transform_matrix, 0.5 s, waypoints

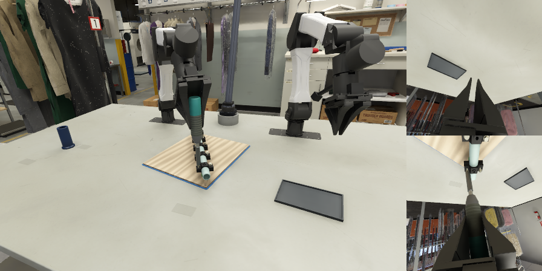R 480 44 175, 56 46 -69, -64 77 0, 31. L 313 402 127, 40 13 -91, -31 95 0, 12. Camera 971 268 381, -84 -35 -41, -37 93 -4
right matrix: -0.533 -0.636 0.558 0.480 -0.441 0.772 0.459 0.044 -0.722 -0.002 -0.691 0.175; gripper: 0.031
left matrix: -0.861 -0.313 0.401 0.313 -0.283 0.950 0.134 0.402 -0.422 0.002 -0.906 0.127; gripper: 0.012

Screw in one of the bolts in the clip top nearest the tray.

right matrix: -0.533 -0.636 0.558 0.478 -0.441 0.772 0.459 0.043 -0.722 -0.001 -0.692 0.176; gripper: 0.021
left matrix: -0.862 -0.311 0.400 0.313 -0.282 0.950 0.133 0.402 -0.422 0.001 -0.907 0.127; gripper: 0.013
